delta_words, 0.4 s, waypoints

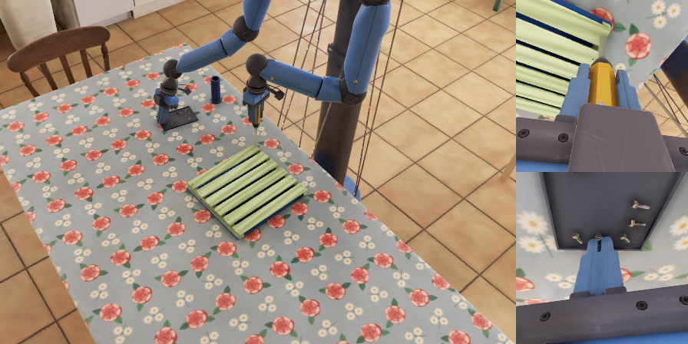R -354 1394 1553, -27 93 -26, 69 0 -72, 2. L 23 1223 1389, 0 100 0, 60 0 80, 29. Base. Camera 1414, 2 74 68, 100 -2 0

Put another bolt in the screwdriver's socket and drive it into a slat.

R right 7 up 9 away 7 tipaway 0 close 2 L left 1 away 1 tipaway 0 close 28 B500500500
